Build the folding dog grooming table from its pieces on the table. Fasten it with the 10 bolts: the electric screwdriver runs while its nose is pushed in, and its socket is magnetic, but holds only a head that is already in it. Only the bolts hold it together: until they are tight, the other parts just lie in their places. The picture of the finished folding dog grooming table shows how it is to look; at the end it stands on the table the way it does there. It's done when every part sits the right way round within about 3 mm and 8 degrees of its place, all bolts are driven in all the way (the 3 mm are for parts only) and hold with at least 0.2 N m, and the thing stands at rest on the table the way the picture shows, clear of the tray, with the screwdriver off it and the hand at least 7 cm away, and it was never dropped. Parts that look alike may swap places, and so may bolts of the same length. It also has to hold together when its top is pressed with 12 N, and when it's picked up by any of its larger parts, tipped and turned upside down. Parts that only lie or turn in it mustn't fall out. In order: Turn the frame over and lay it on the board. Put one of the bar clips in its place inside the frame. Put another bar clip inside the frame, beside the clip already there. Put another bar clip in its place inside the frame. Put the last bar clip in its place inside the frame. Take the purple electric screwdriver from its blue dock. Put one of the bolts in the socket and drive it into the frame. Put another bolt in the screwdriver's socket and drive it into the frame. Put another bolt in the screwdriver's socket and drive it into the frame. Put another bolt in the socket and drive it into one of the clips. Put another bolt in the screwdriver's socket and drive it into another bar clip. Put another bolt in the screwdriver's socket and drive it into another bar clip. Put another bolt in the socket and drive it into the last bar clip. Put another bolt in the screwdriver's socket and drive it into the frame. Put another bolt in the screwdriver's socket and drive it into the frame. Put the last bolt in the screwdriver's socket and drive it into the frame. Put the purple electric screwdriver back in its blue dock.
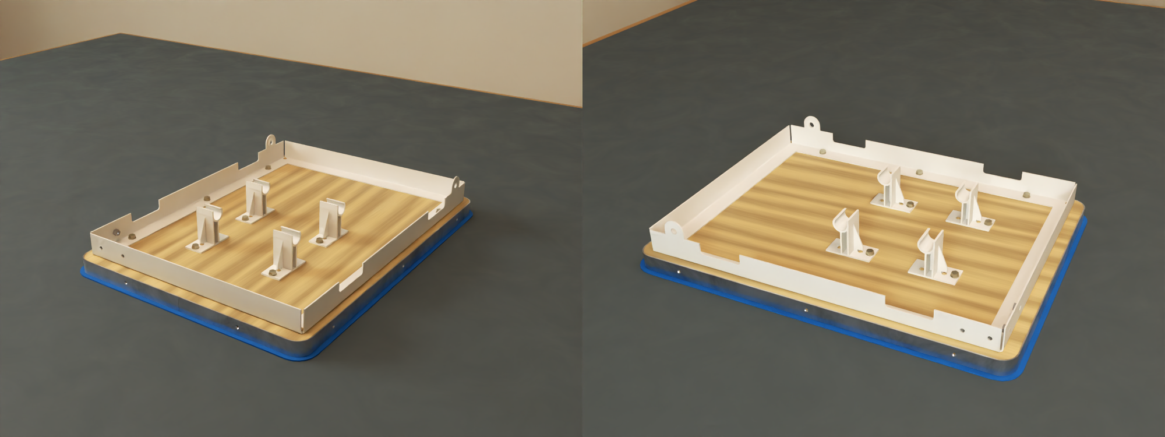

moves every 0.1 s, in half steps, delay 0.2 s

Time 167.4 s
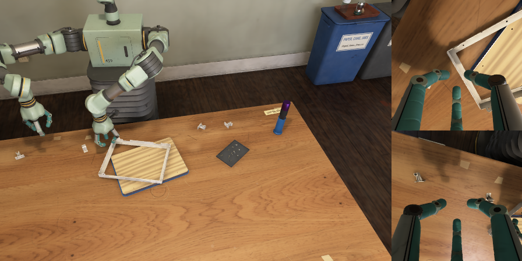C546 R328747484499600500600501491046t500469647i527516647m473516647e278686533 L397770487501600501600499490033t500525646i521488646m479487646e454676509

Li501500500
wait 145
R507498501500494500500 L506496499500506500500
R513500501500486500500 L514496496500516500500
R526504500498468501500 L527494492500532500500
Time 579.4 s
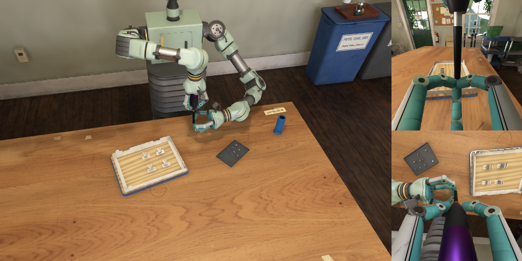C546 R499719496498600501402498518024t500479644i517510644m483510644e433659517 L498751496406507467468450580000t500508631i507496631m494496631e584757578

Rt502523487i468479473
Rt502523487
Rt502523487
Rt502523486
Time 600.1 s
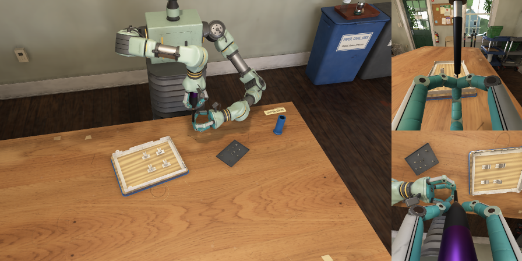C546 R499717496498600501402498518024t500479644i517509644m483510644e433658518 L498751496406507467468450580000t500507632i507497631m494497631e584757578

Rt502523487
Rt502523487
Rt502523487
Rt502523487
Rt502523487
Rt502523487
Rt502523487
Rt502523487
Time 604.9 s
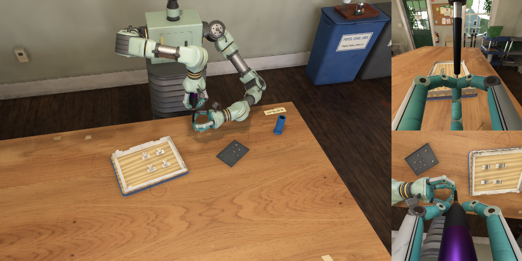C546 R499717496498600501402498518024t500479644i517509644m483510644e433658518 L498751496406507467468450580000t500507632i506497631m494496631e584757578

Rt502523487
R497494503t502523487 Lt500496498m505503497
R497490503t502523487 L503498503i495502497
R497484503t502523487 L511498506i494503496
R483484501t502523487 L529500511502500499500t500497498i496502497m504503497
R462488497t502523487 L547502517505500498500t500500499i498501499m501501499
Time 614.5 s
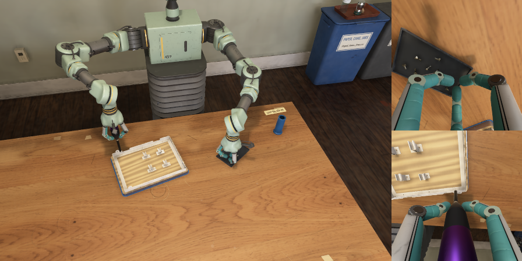C546 R412750478497600501402497520024t500479644i517509644m483509644e365678528 L542783473500600501530501405012t500514633i512493633m488493632e566711538

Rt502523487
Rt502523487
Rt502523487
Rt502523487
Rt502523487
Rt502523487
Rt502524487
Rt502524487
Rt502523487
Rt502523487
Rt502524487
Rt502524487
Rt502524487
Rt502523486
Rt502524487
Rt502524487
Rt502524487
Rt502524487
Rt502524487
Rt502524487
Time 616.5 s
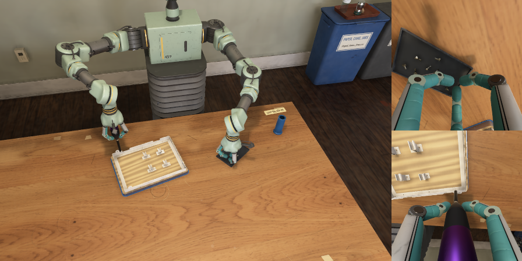C546 R412750478497600501402497520024t500479644i517509644m483509644e365678528 L542783473500600501530501405012t500514633i512493633m488493632e566711538

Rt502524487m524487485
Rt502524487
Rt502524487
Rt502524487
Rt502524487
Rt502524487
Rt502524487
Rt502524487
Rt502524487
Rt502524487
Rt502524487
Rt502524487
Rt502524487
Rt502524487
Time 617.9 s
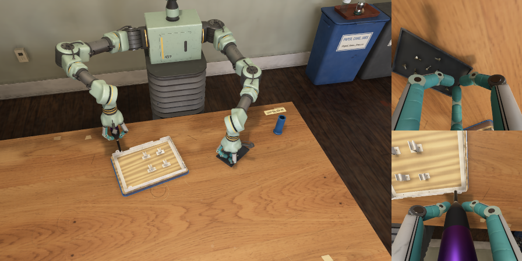C546 R412750478497600501402497520024t500479644i517509644m483509644e365678528 L542783473500600501530501405012t500514633i512493633m488493632e566711538

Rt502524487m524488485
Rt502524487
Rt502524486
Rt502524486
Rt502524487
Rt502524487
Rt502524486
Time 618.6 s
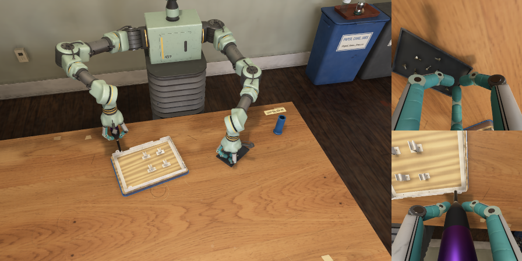C546 R412750478497600501402497520024t500479644i517509644m483509644e365678528 L542783473500600501530501405012t500514633i512493633m488493632e566711538

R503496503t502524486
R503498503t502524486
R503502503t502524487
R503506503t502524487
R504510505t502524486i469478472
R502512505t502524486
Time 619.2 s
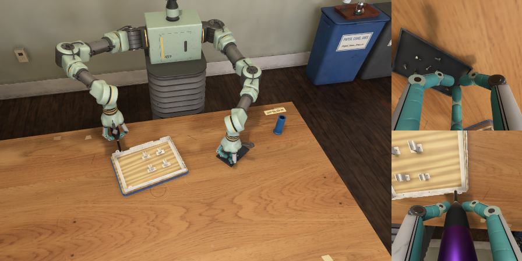C546 R412750478497600501402497520024t500479644i517509644m483509644e365679528 L542783473500600501530501405012t500514633i512493633m488493632e566711538

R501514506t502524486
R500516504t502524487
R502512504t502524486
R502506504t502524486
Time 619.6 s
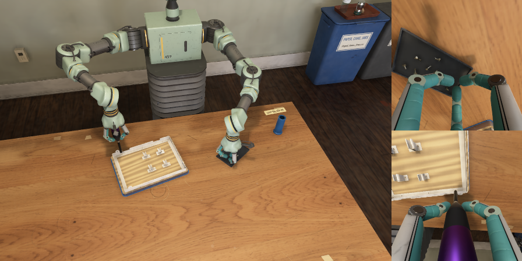C546 R413753478497600501402497520024t500479644i517509644m483509644e365680528 L542783473500600501530501405012t500514633i512493633m488493632e566711538

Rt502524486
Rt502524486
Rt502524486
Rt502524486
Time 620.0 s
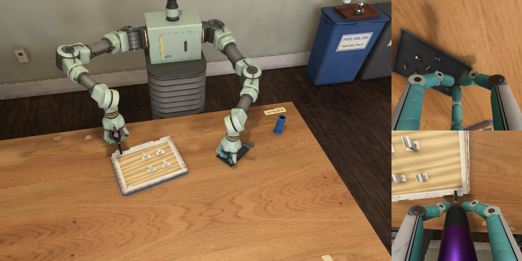C546 R412755478497600501402497520024t500479644i517509644m483509644e365681527 L542783473500600501530501405012t500514633i512493633m488493632e566711538

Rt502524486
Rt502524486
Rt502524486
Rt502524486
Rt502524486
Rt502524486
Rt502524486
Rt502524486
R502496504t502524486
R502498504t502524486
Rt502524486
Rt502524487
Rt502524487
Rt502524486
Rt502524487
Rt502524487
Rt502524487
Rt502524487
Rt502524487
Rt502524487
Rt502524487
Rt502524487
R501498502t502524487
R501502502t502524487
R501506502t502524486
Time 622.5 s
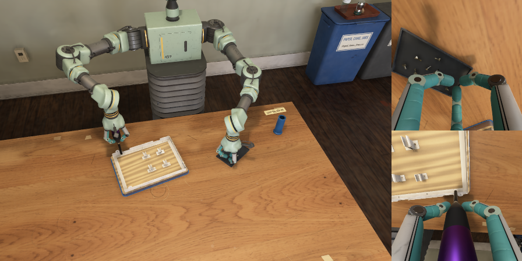C546 R412756479497600500402497520024t500479644i517509644m483509644e365682527 L542783473500600501530501405012t500514633i512493633m488493632e566711538

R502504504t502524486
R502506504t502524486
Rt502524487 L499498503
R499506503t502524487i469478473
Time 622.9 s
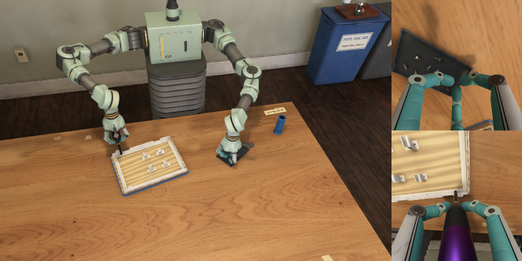C546 R412757478498600500402497520024t500479644i517509644m483509644e365682527 L542783473500600501530500405012t500514633i512493633m488493632e566711538

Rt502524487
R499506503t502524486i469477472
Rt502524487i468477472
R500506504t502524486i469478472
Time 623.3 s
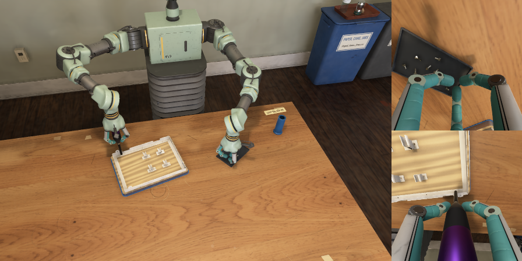C546 R412757478497600500402497520024t500479644i517509644m483509644e365682527 L542783473500600501530501405012t500514633i512493633m488493632e566711538

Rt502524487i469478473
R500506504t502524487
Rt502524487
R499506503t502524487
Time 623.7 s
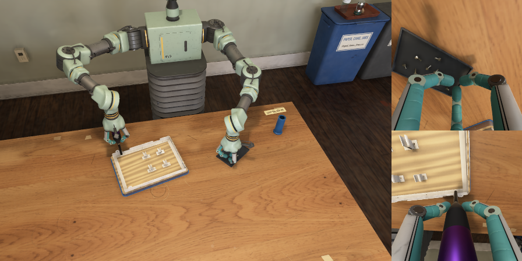C546 R412757478498600500402498520024t500479644i517509644m483509644e365682527 L542783473500600501530501405012t500514633i512493633m488493632e566711538

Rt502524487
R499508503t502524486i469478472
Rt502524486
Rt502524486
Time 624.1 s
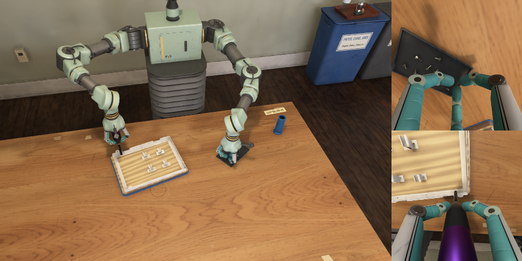C546 R412757478498600500402498520024t500479644i517509644m483509644e365683527 L542783473500600501530501405012t500514633i512493633m488493632e566711538

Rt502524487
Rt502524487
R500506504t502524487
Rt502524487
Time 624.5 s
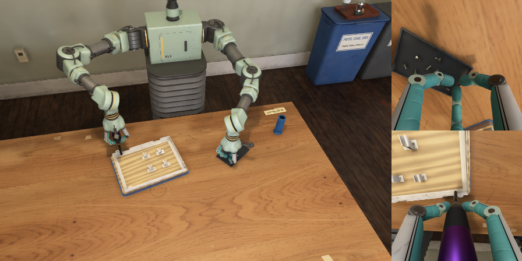C546 R412758478498600500402498520024t500479644i517509644m483509644e365683527 L542783473500600501530500405012t500514633i512493633m488493632e566711538

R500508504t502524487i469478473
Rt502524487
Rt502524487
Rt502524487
